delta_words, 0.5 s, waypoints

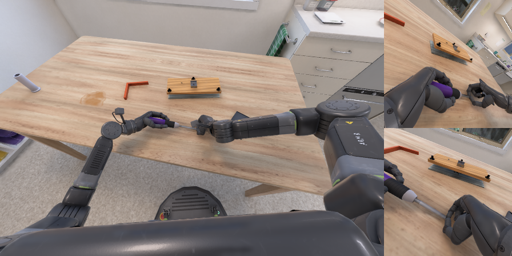R 31 562 342, -37 93 3, 3 -1 100, 0, tips 18 40 106, 19 52 108, 7 44 66, -10 40 59, -21 40 53. L -122 505 347, 94 33 -9, -3 -19 -98, 23, tips 15 -26 124, 23 -64 125, 6 -64 125, -10 -43 56, -22 -42 51. Base. Head -3 53. Camera 557, 0 85 53, 100 -1 0

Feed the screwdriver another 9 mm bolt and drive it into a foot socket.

R right 1 tipaway 0t500505498i501495497m500501497r499502498l500501498 L left 14 up 7 away 1 tipaway 0 close 15t501476492i499510497m500509497r500500500l500500500 B500500500
